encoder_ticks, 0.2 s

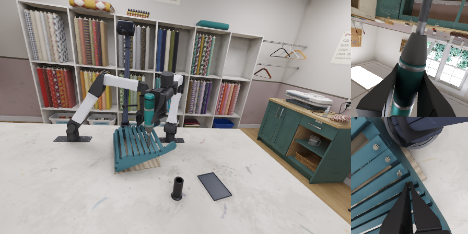R joints 91 33 65 79 90 11, 43 85 106, 1 6 -100, -99 17 0, 5. L joints 19 -23 116 8 80 -1, 423 143 305, 85 -48 -19, 49 87 -2, 37. Camera 990 135 556, -91 18 -37, 15 98 11
3088,2422,2789,2944,3078,2176,5,2266,1791,3363,2144,2957,2040,37

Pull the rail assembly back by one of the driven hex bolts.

3088,2422,2789,2944,3077,2176,0,2266,1791,3362,2144,2957,2040,27
